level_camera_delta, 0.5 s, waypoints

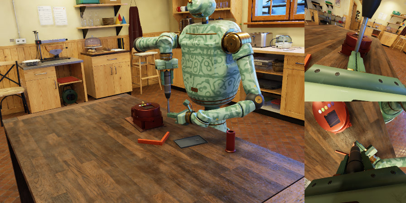R 60 326 1423, 0 100 0, 97 0 24, 36. L 67 507 1415, -75 10 66, 66 -1 75, 2. Base. Camera 615, -2 29 96, 100 6 0

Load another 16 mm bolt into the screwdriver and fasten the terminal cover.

R500498500500500500490 L500501500500501499515 B500500500
